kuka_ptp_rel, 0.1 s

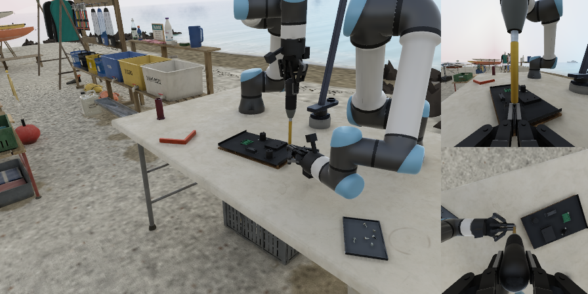R joints 47 34 50 83 90 62, 452 204 320, 0 0 -100, -26 -97 0, 36. L joints -21 32 115 57 36 0, 456 221 96, -25 -97 0, -97 25 0, 3. Camera 1263 898 590, -54 -73 -41, -79 61 -6

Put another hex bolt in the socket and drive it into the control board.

R: PTP_REL {A1 -0.01, A2 -0.02, A3 0.19, A4 0.17, A5 0.00, A6 0.00}
R: GRIP(20.6)
L: GRIP(3.6)
